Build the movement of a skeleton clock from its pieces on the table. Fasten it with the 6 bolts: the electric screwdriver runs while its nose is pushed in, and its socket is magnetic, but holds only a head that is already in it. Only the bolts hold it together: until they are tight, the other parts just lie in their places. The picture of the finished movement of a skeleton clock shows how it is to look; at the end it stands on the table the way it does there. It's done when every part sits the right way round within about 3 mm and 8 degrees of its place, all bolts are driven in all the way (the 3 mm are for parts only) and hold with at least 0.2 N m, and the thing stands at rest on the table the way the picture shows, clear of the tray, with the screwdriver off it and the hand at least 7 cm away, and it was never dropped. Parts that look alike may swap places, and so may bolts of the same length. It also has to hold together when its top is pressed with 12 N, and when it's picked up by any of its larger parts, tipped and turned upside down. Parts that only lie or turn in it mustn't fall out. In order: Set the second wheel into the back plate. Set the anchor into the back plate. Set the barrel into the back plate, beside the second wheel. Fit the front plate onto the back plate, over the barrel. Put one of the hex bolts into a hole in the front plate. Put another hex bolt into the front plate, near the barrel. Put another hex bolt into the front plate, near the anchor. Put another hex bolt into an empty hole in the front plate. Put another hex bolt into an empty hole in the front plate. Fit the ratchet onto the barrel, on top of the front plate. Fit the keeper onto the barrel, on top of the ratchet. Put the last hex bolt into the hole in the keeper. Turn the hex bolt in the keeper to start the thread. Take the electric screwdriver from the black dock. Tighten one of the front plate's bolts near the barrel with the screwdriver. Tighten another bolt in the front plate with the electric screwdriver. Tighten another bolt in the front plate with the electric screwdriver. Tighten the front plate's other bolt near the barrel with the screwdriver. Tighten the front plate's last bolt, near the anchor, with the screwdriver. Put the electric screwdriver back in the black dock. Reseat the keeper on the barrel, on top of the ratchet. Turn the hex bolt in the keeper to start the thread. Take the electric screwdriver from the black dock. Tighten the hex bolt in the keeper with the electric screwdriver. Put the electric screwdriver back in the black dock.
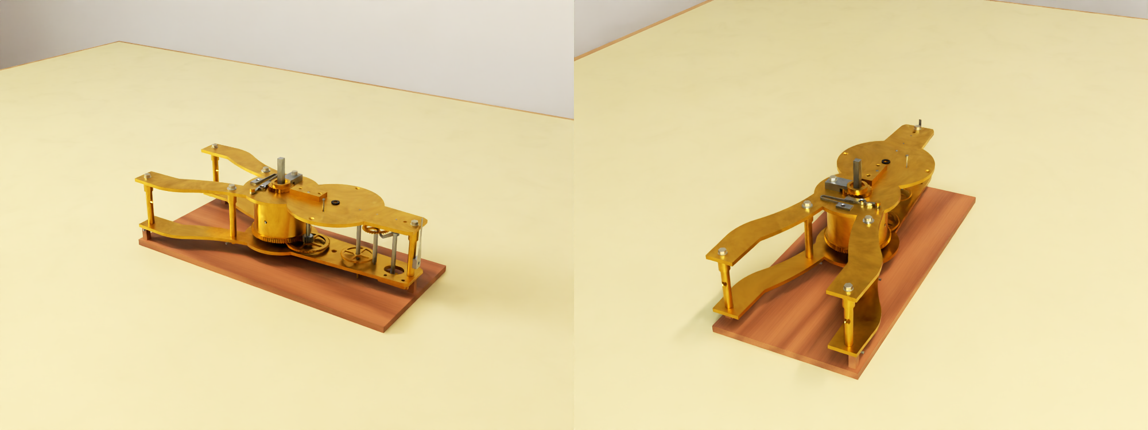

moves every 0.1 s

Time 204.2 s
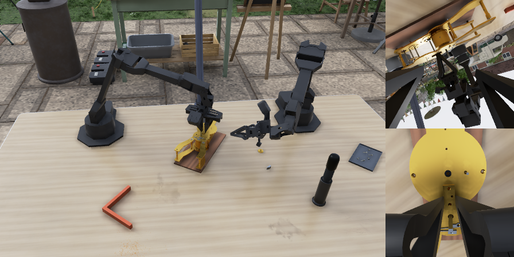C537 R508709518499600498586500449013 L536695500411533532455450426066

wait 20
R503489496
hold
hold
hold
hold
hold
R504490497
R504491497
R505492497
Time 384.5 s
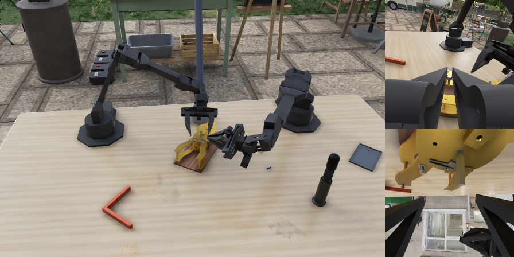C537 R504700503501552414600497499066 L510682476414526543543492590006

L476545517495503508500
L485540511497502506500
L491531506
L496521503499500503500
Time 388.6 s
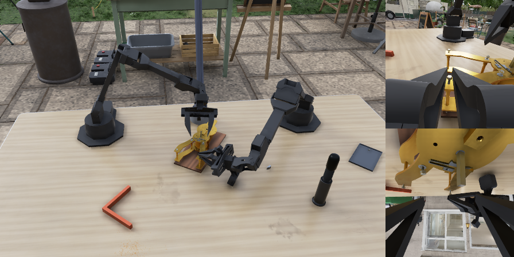C537 R504700503501552414600497499066 L502707481413521545547500589006

L497495501
hold
hold
hold
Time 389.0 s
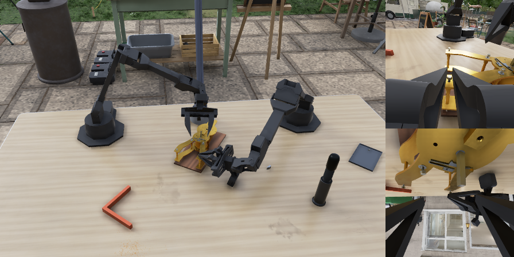C537 R504700503501552414600497499066 L502708481413521545546500589006

hold
hold
hold
hold
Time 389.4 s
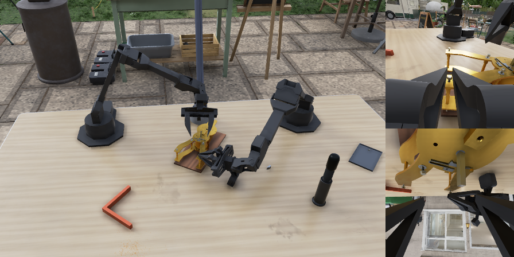C537 R504700503501552414600497499066 L502708481413521545546500589006

hold
hold
hold
hold
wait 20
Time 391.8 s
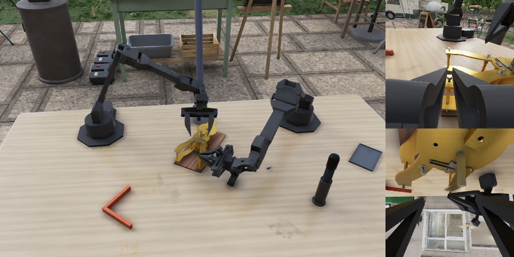C537 R504700503501552414600497499066 L502708481413521545546500589006

hold
L498492501498501502514
L498492501498501502511
hold
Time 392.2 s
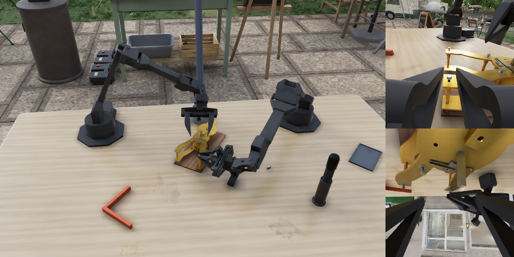C537 R504700503501552414600497499066 L502708481413521545547500589017

hold
hold
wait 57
R501492497500501497500
R497488496501503495500
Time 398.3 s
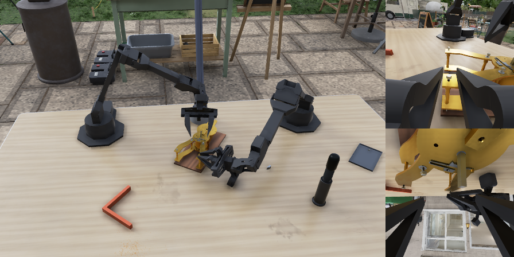C537 R504700503500552414600497499066 L502709482414521546547500588017

R491484493504506493500
R483481489508511491500
R475478485511516488500
R467478482515521485500
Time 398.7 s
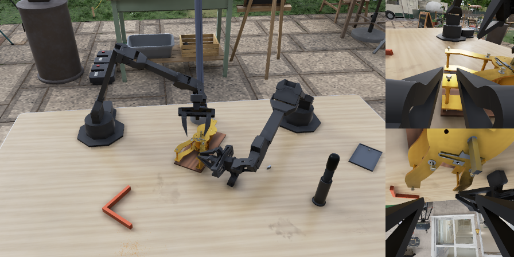C537 R499699501494559420599491487066 L502709482414521546547500588017

R462479482517524484500 L498488499
R459479485520526482500 L501479497498500502500
R458479488520527481500 L504469495497499503500
R460479493521528481500 L507462494
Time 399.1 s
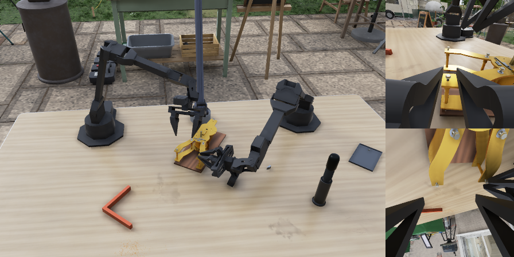C537 R486696496485576437589482457066 L502708482414521546547499588017

R462479496521527480500 L511456493497499502500
R465478501521527480500 L516455496497500498500
R468477504520527479500 L520458501498500493508
R471475508520527478500 L522465510498500487500
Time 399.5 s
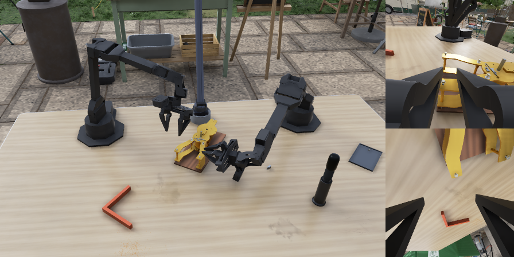C537 R476692496485590458571480432066 L506702481415524546547497588017

R474474510520526478500 L523472518499500482516
R477471512520526477500 L526481524499499476500
R480469513520525477500 L530489528498498472508
R483467514519525477500 L533496531497497469500
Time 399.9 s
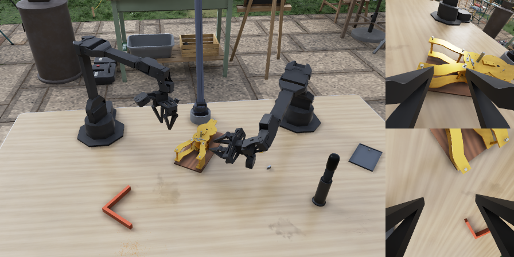C537 R469686499497598482545485412066 L515701487423544546543482588041

R485466515518523478500 L537501533496496468508
R488467514516520480500 L541504533494495467500
R491470513513516482500 L546505531492494468508
R494476510509512486500 L550505529489494468500
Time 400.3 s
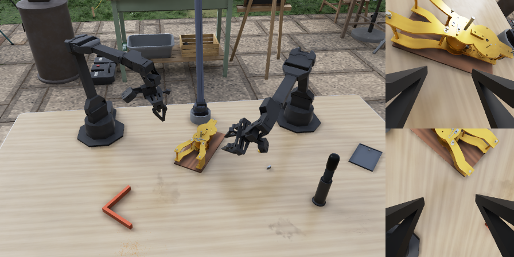C537 R465678503515599499521496402066 L528706498443571542528469591057

R496481507506509489500 L554506527487493469503
L558506525484493470500
R499490502 L561506521482493471500
L561504517480494474500
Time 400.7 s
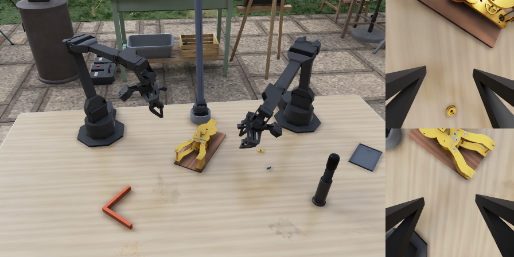C537 R464675505522597504514501401066 L546711506470591528509474596060

L559502513479494477500
L552500510480496481500
L544498507481497485500
L532496504485499490500
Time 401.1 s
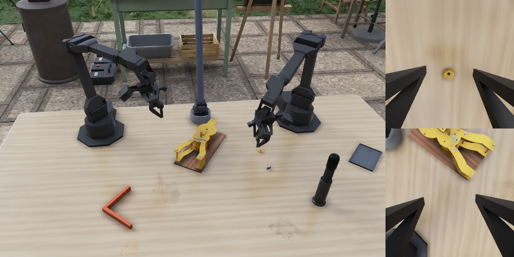C537 R464675505522597504514501401066 L566715510495600506498494600060

L521494502488500494500
hold
L504493500
L500493500497500501500
